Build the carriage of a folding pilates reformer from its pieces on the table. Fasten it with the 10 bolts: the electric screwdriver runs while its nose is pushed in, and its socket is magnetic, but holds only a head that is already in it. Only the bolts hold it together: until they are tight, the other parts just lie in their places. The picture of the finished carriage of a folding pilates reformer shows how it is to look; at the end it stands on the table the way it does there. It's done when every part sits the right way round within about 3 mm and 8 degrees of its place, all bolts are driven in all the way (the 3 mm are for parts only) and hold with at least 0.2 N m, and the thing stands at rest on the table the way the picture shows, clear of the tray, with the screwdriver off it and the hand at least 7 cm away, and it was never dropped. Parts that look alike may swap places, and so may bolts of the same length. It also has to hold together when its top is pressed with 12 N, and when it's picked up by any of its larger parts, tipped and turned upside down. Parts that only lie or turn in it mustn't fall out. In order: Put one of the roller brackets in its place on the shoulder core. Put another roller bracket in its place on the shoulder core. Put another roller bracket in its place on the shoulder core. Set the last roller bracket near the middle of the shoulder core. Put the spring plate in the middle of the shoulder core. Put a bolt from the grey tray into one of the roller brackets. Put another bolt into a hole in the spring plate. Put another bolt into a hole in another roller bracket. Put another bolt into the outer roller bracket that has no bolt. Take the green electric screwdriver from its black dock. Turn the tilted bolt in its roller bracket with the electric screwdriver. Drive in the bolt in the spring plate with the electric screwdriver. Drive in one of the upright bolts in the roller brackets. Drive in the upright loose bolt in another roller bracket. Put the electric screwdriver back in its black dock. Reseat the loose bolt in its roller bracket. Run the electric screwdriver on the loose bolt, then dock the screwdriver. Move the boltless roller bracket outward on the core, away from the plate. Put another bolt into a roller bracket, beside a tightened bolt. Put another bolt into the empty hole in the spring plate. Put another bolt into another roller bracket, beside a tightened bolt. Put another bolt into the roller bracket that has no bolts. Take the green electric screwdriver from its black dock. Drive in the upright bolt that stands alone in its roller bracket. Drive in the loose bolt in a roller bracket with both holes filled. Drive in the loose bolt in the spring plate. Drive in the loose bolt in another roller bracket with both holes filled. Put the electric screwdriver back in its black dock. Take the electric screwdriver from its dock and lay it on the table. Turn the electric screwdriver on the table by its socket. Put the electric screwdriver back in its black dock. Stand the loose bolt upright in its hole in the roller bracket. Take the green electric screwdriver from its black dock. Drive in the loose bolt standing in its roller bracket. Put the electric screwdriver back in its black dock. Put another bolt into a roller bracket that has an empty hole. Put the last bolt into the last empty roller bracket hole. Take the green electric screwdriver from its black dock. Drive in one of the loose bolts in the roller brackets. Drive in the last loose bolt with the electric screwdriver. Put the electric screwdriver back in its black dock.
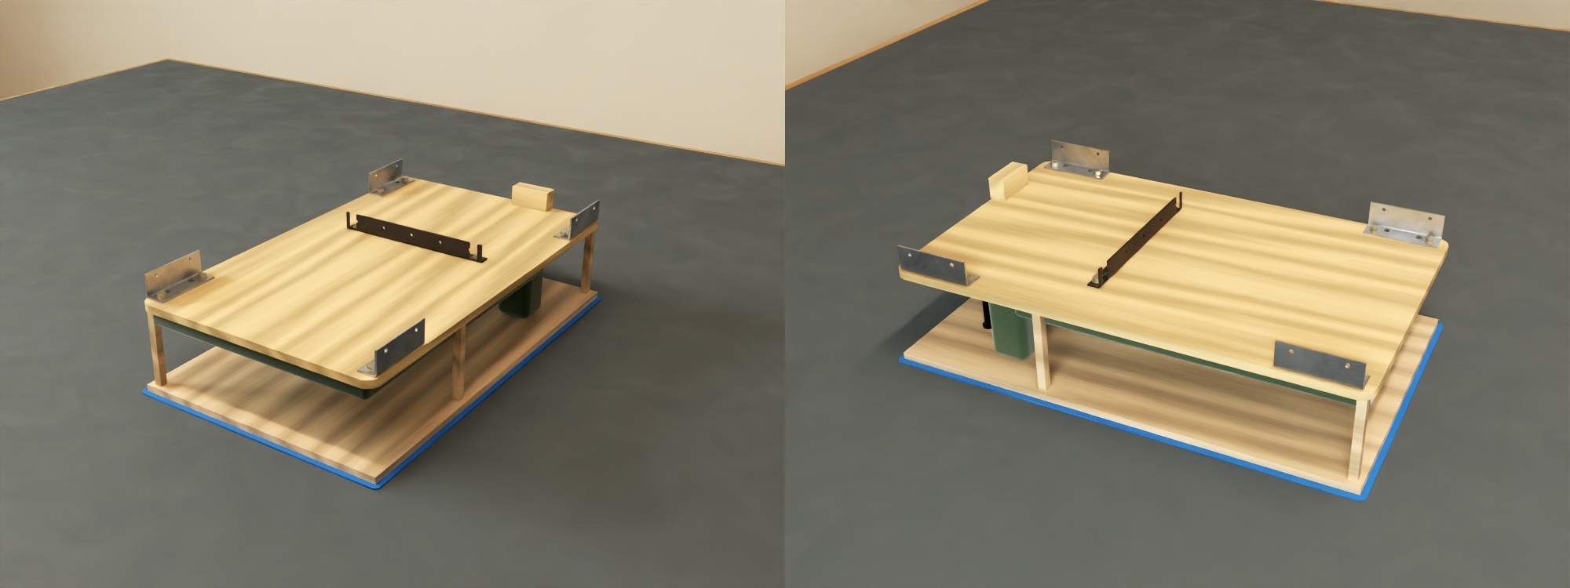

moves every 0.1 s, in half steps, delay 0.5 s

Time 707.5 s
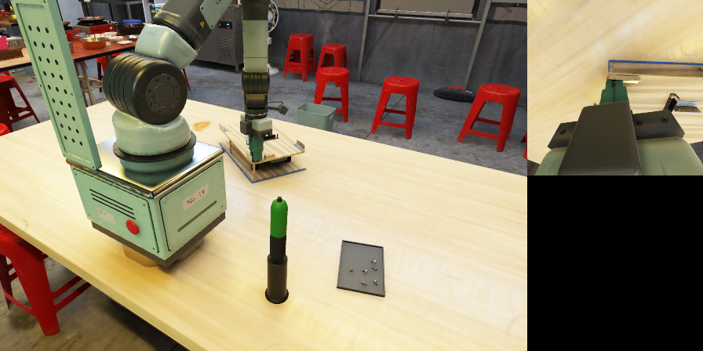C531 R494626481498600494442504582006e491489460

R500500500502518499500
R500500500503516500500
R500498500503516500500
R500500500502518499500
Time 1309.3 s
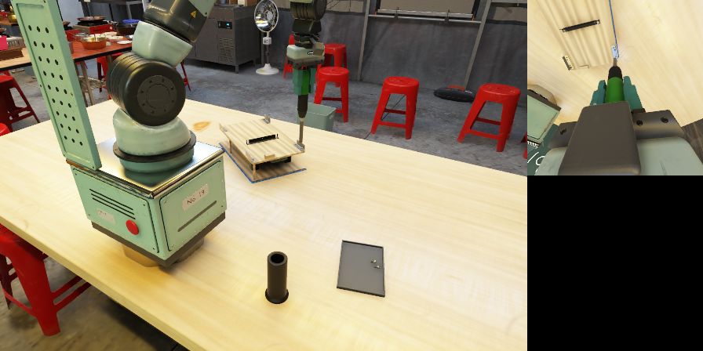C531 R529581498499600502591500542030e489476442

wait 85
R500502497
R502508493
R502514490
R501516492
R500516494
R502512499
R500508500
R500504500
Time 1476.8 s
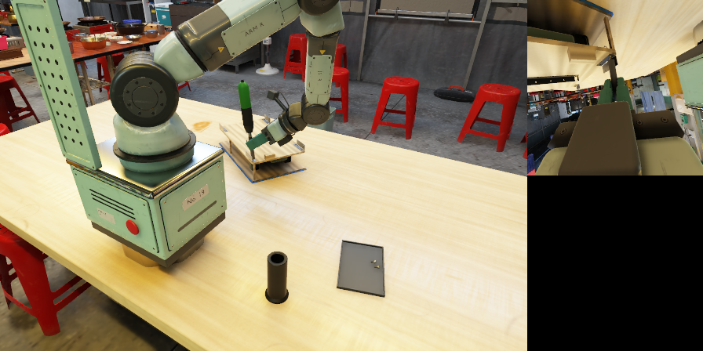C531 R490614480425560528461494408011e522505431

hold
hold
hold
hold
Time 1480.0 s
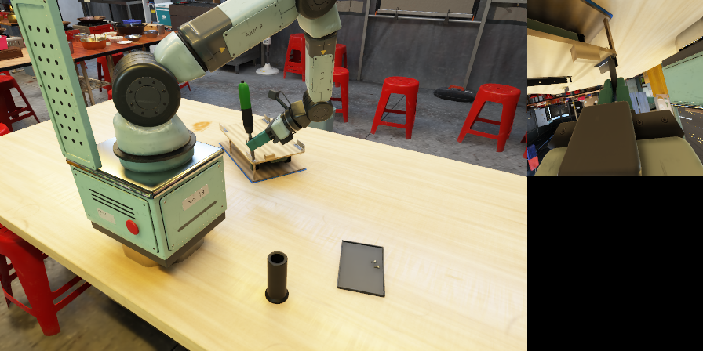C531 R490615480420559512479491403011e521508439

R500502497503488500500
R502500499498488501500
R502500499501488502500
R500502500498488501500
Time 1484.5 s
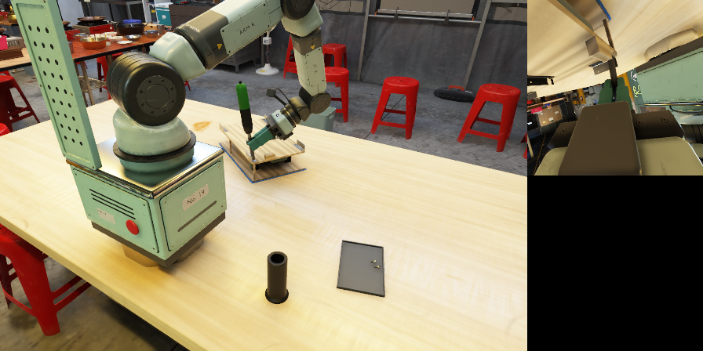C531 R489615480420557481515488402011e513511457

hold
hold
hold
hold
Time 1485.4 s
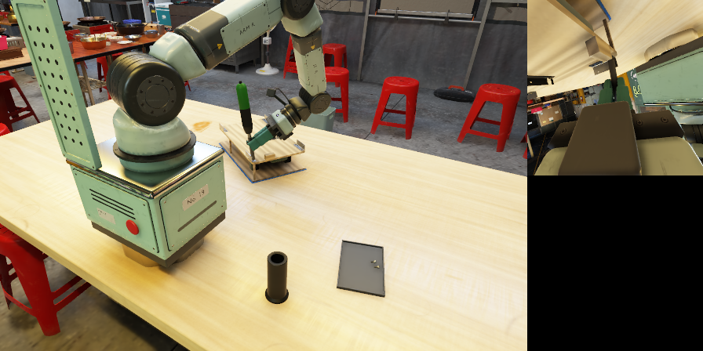C531 R489615480420556481515488402011e513512457

hold
hold
hold
hold
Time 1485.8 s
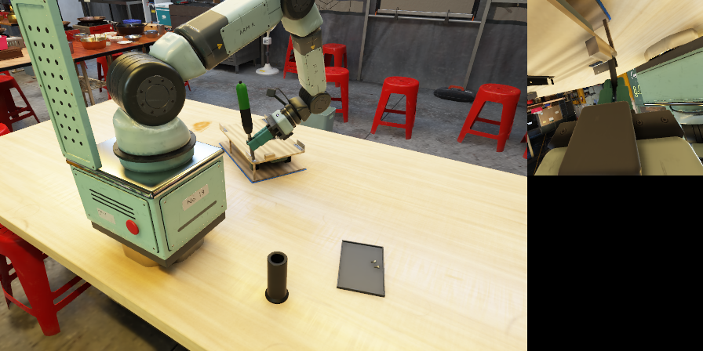C531 R489615480420556481515488402011e513511457

hold
hold
hold
hold
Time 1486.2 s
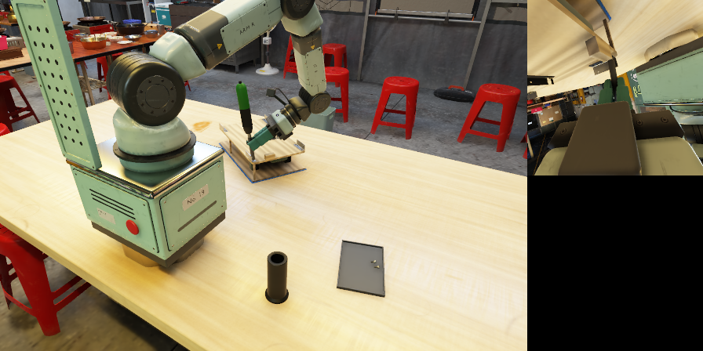C531 R489615480420556481515488402011e513512457

hold
hold
hold
hold
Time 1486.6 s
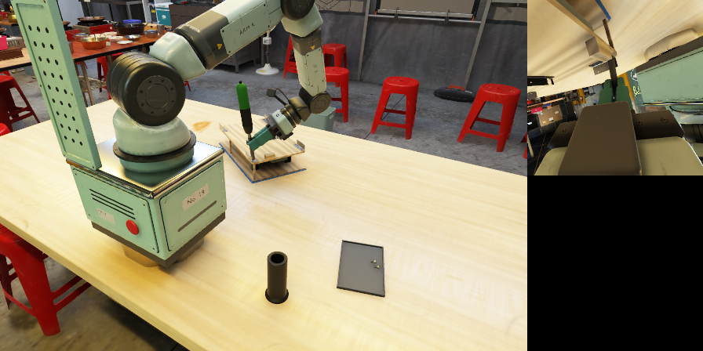C531 R489615480420556481515488402011e513512457

hold
hold
hold
hold
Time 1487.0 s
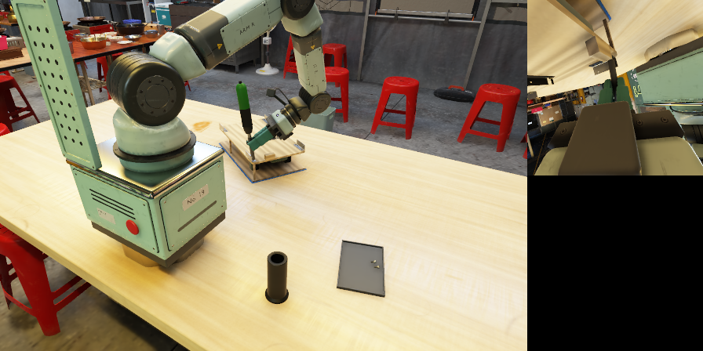C531 R489615480420556481515488402011e513512457

hold
hold
hold
hold
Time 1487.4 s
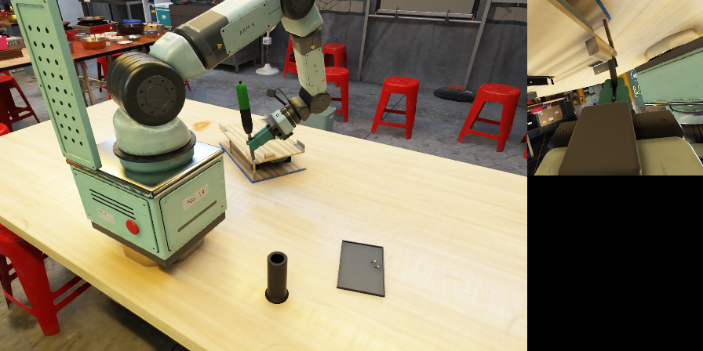C531 R489615480420556481515488402011e513512457

hold
hold
hold
hold
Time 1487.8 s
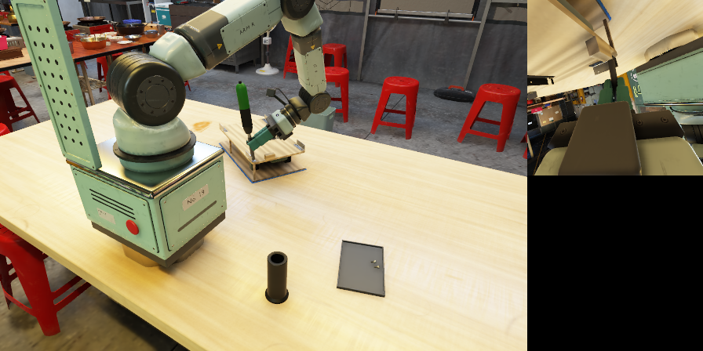C531 R489615480420556481515488402011e513512457

hold
hold
hold
hold
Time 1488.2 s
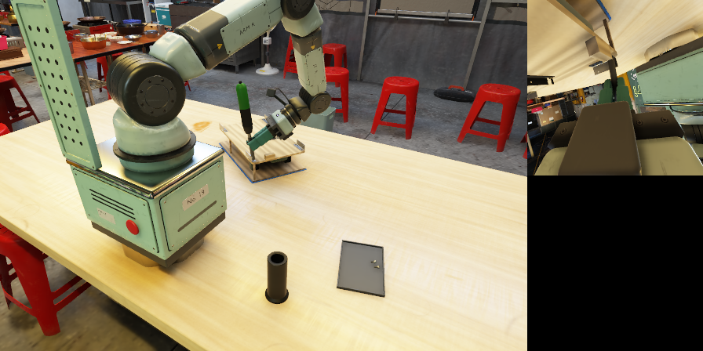C531 R489615480420556481515488402011e513512457

hold
hold
hold
hold
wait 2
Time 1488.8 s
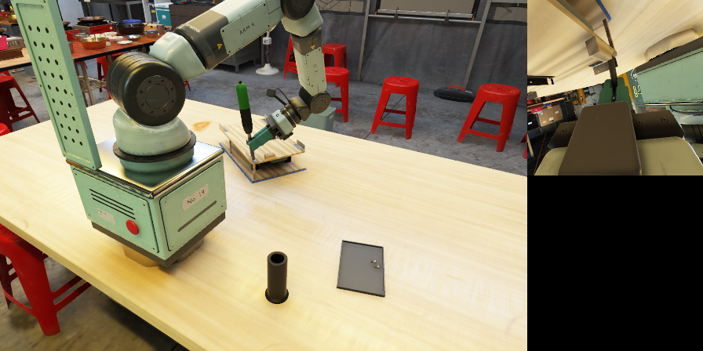C531 R489615480420556481515488402011e513512457

hold
hold
hold
hold
hold
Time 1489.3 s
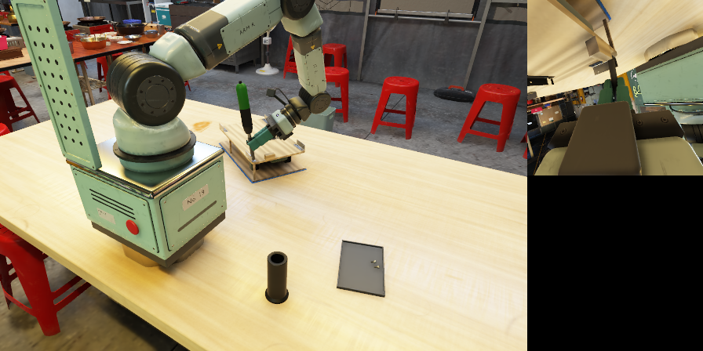C531 R489615480420556481515488402011e513512457

hold
hold
hold
hold
hold
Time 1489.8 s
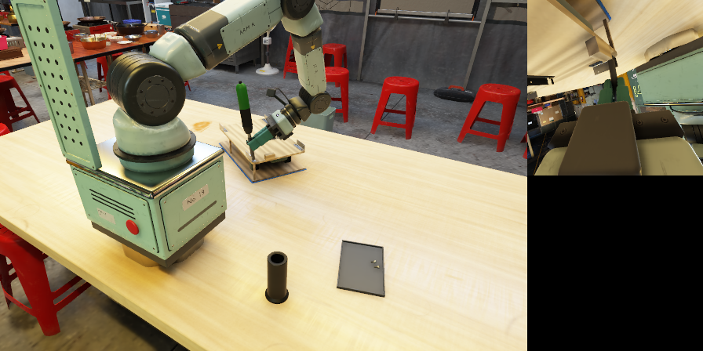C531 R489615480420556481515488402011e513512457

hold
hold
hold
hold
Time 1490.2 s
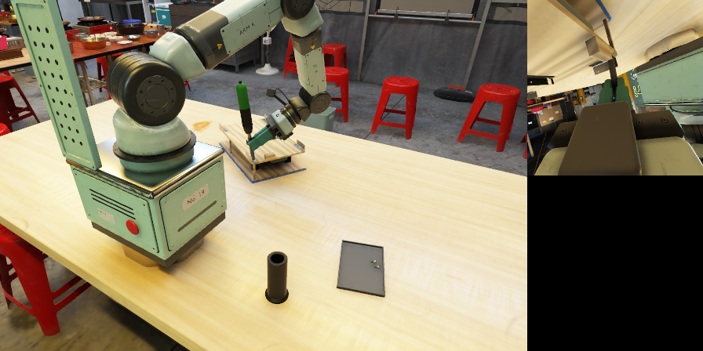C531 R489615480420556481515488402011e513512457

hold
hold
hold
hold
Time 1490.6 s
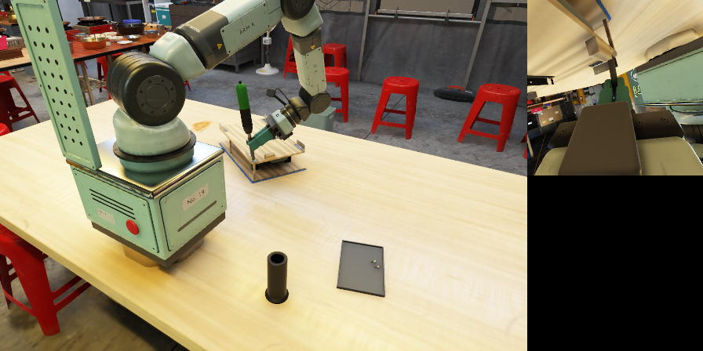C531 R489615480420556481515488402011e513512457

hold
hold
hold
hold
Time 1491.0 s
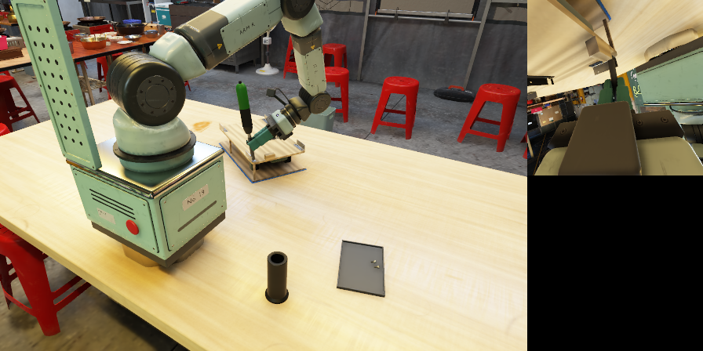C531 R489615480420556481515488402011e513512457

hold
hold
hold
hold
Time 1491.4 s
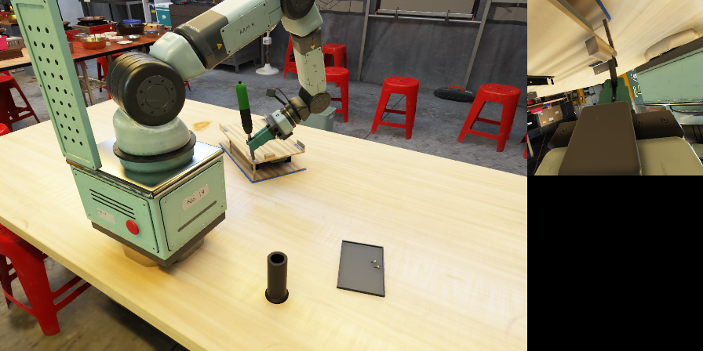C531 R489615480420556481515488402011e513512457

hold
hold
hold
hold
hold
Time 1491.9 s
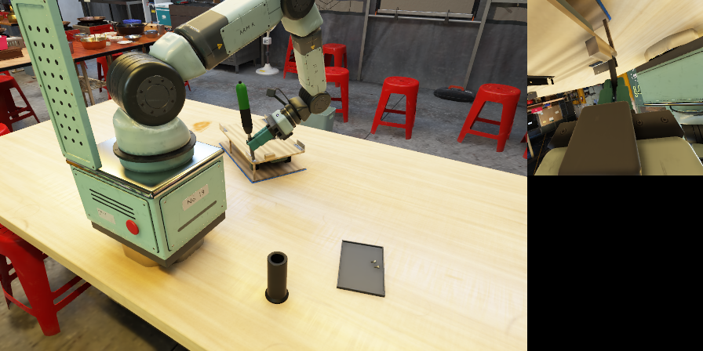C531 R489615480420556481515488402011e513512457

hold
hold
hold
hold
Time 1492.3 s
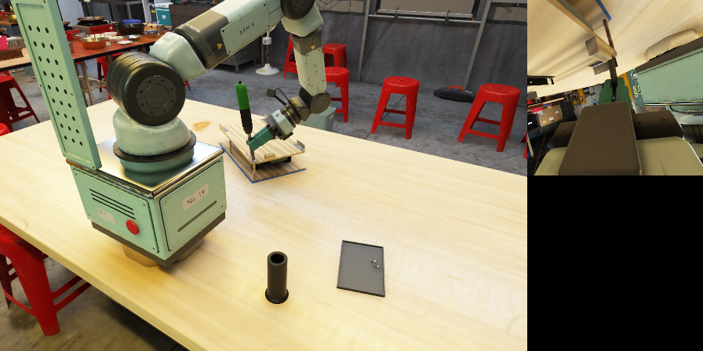C531 R489615480420556481515488402011e513512457

hold
hold
hold
hold
hold
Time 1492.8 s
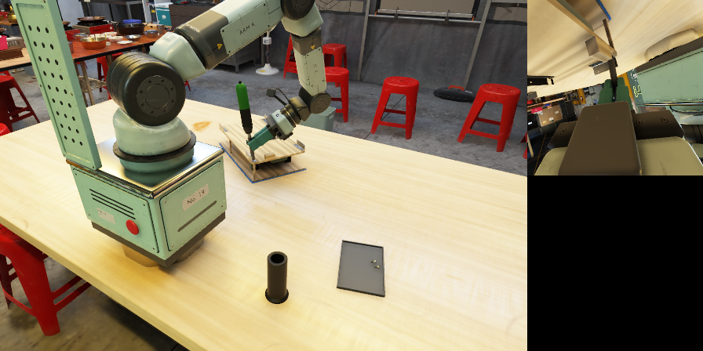C531 R489615480420556481515488402011e513512457

hold
hold
hold
hold
hold
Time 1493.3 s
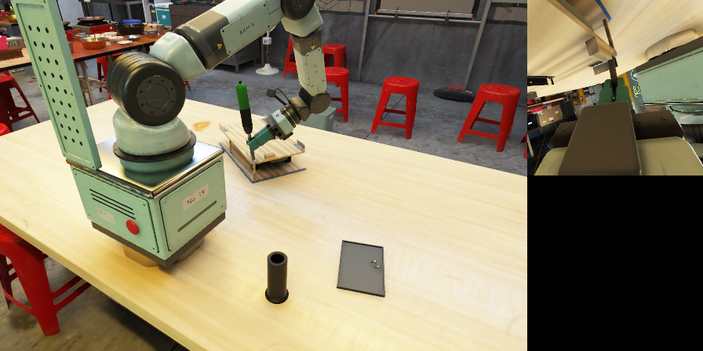C531 R489615480420556481515488402011e513512457

hold
hold
hold
hold
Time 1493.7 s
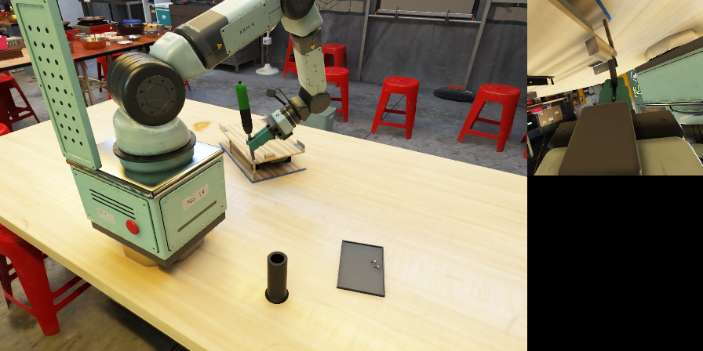C531 R489615480420556481515488402011e513512457

hold
hold
hold
hold
